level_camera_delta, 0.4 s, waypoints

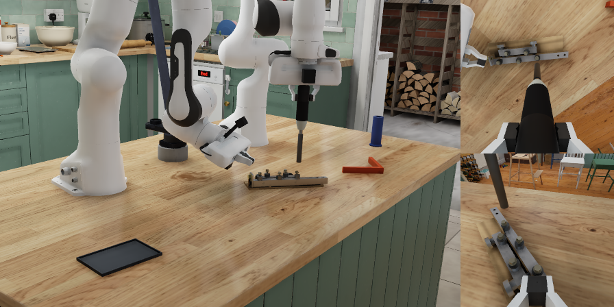R 70 457 1577, 87 36 -34, -37 1 -93, 0. L 213 266 1579, 0 100 1, 99 0 12, 33. Camera 1295, 1 27 96, 100 -3 0

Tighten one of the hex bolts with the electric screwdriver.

R500515500498500497500 L501505499500500500467
